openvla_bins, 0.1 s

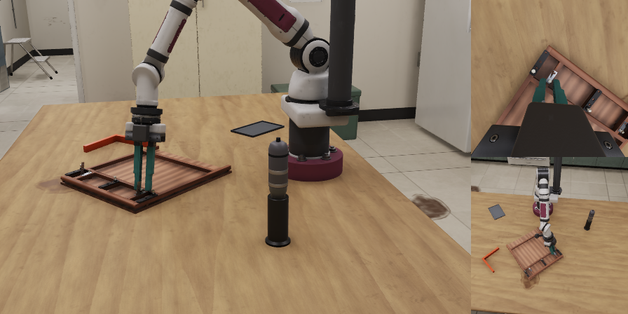R -206 62 1239, -6 99 8, -98 -7 17, 13. Camera 1254, -2 -95 -33

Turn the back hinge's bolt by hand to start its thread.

128 127 127 130 128 127 42
